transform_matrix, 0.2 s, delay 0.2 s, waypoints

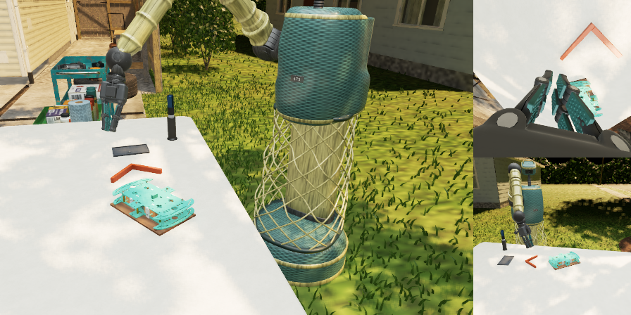R 901 -363 196, 40 14 -91, -58 81 -13, 11. Base. Camera 1633 641 599, -77 -50 -40, -56 83 3
matrix: -0.710 -0.578 0.402 0.901 -0.577 0.805 0.138 -0.363 -0.403 -0.134 -0.905 0.196; gripper: 0.011
base: 0.000 0.000 0.000

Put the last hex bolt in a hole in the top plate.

matrix: -0.880 -0.145 0.451 0.806 -0.155 0.988 0.016 -0.447 -0.448 -0.056 -0.892 0.195
